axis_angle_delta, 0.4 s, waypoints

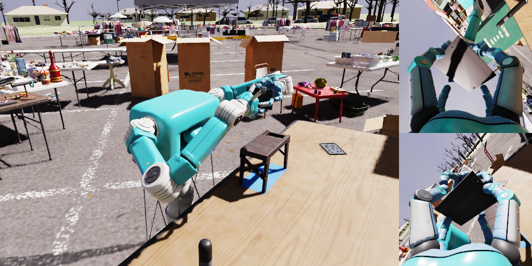R 420 -15 449, 0 100 -1, -1 -1 -100, 80, tips 0 -47 123, 49 0 124, 0 47 123, -51 0 124. L 420 16 449, -5 -100 -1, 0 1 -100, 97, tips 0 56 124, 55 0 123, 0 -55 123, -55 0 123. Base. Camera 825 -938 722, -55 75 -38, 81 58 -2

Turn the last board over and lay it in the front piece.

right position: 0.0 0.0 0.0; thumb: 0.0 0.0 0.0; index: -3.9 0.0 -1.1; middle: 0.0 0.0 0.0; ring: 4.2 0.0 -1.2
left position: 0.0 0.0 0.0; gripper: 8.3; thumb: 0.0 -0.4 0.0; index: -0.7 0.0 0.0; middle: 0.0 0.7 0.0; ring: 0.9 0.0 0.0
base: 0.0 0.0 0.0
